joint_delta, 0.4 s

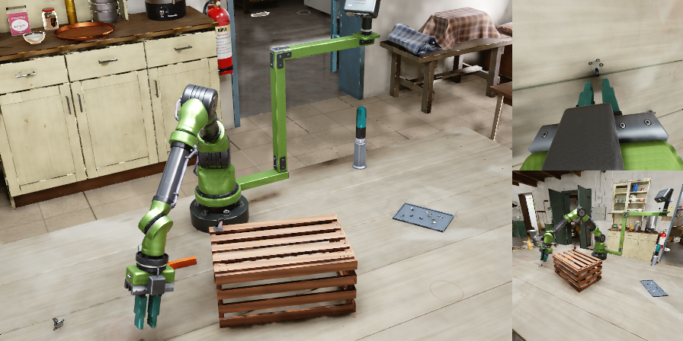R joints 25 38 -17 95 0 34 -58, 407 -337 59, 19 -28 -94, 8 -95 30, 19. Camera 1514 -548 981, -81 36 -46, 42 90 -4

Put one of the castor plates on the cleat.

R513549508471515478512500
